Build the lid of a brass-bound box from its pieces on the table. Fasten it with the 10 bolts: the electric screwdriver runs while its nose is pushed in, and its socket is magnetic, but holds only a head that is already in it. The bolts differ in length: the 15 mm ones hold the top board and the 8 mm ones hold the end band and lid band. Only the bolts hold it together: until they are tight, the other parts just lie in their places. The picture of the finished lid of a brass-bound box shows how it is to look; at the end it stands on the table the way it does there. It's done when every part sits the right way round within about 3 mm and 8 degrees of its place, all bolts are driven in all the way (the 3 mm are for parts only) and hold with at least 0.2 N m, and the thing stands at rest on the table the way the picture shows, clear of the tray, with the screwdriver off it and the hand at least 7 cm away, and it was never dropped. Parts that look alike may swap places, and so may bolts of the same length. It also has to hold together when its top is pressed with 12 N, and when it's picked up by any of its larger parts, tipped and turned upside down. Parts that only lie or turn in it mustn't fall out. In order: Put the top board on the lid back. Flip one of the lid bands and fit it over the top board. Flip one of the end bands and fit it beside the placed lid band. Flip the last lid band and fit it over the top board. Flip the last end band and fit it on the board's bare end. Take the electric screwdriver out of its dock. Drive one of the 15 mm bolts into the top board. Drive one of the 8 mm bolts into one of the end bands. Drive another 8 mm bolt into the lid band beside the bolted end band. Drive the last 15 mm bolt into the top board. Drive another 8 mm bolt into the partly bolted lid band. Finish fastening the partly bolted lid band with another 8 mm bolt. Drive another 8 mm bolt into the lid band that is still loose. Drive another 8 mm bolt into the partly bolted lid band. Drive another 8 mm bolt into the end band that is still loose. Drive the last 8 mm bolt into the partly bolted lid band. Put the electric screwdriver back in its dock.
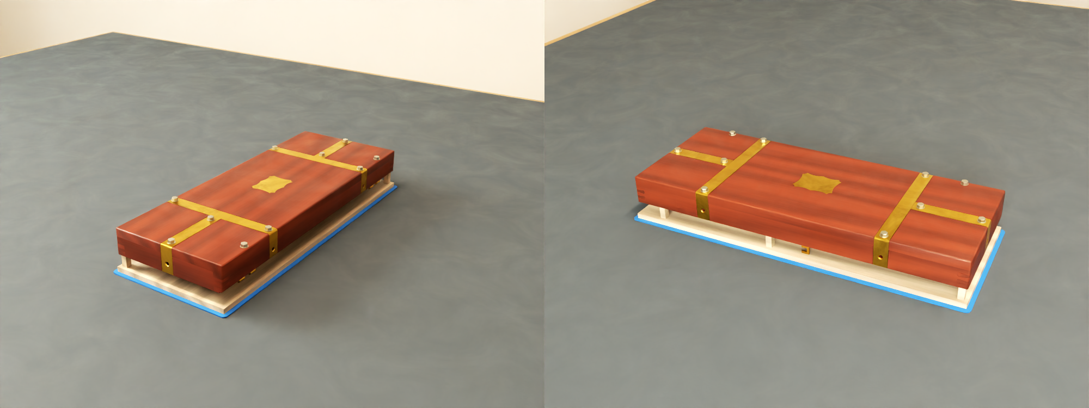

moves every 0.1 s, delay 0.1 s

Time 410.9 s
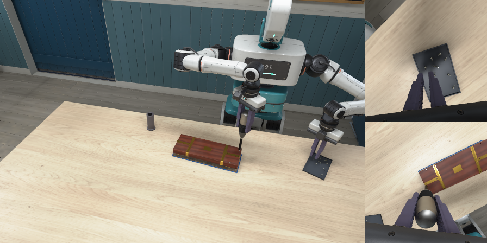C538 R565680466500600499440501580037e502623507 L655726469501600499567498426013e723670500

hold
hold
hold
hold
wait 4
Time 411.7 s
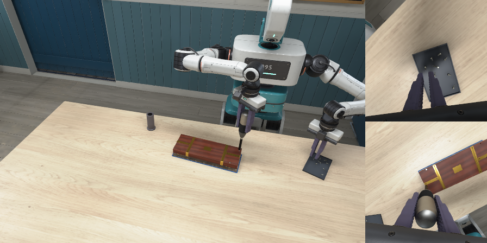C538 R565680466500600499440501580037e502623507 L655726469501600499567498426013e723670500

hold
hold
hold
hold
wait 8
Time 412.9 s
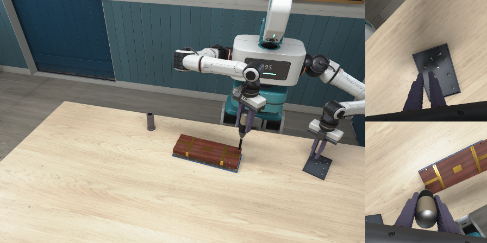C538 R565680466500600499440501580037e502623507 L655726469501600499567498426013e723670500

hold
hold
hold
hold
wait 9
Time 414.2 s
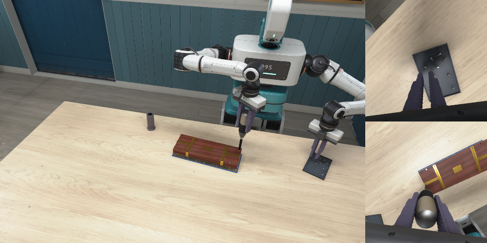C538 R565680466500600499440501580037e502623507 L655726469501600499567498426013e723670500

hold
hold
hold
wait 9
R500502500
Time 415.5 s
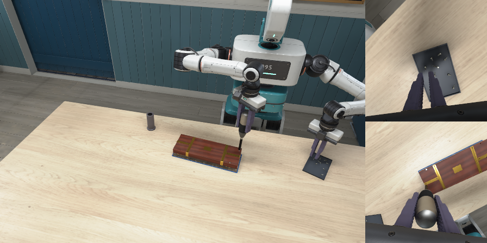C538 R565680466500600499440501580037e502623507 L655726469501600499567498426013e723670500

R500506500
R500512500
R501514500
R501513500
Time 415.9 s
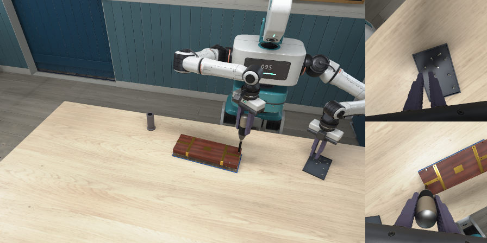C538 R565684465500600499440501580037e501624506 L655726469501600499567498426013e723670500

R500510500
R500507500
R500503500
R500501500
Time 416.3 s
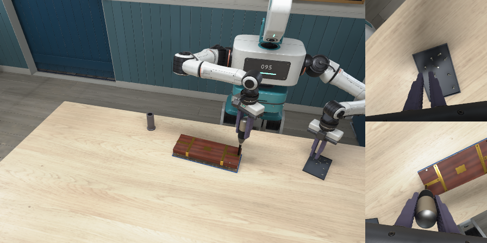C538 R565689465500600499440501580037e501627506 L655726469501600499567498426013e723670500

R500500500
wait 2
R500499501
hold
Re499505499
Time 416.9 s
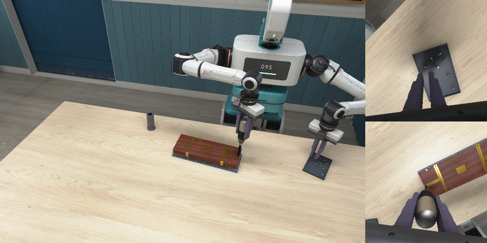C538 R565689465500600499440501580037e501627506 L655726469501600499567498426013e723670500

hold
R501499500
R501499500
R501500500
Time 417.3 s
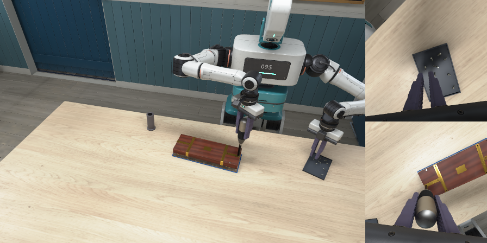C538 R565689465500600499441501580037e501629505 L655726469501600499567498426013e723670500

R500502500
R500503500
R500505500
R500506500
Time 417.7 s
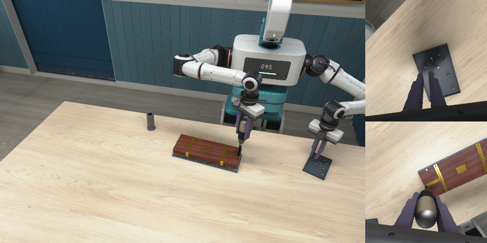C538 R565690465500600499440501580037e501629505 L655726469501600499567498426013e723670500

hold
R500504500
hold
hold
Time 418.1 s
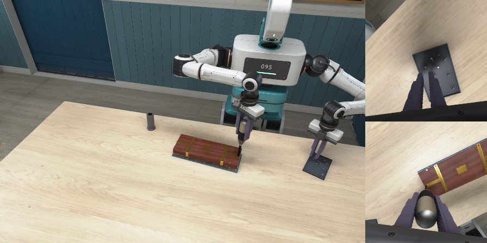C538 R565691465500600499440501580037e501629505 L655726469501600499567498426013e723670500

hold
hold
hold
R500504500
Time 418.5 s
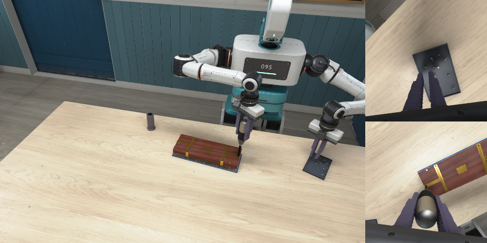C538 R565691465500600499440501580037e501629505 L655726469501600499567498426013e723670500

hold
hold
hold
hold
